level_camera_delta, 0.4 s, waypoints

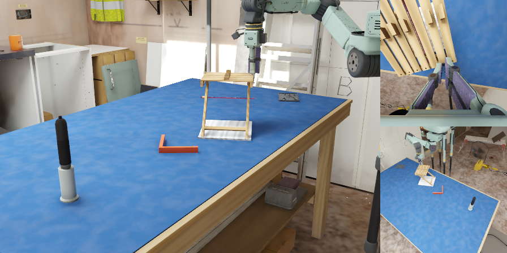R 240 303 1599, 2 100 0, 42 -1 91, 5. Base. Camera 529, 0 32 95, 100 1 0

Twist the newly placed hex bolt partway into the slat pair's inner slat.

R499501501500500500515 B500500500
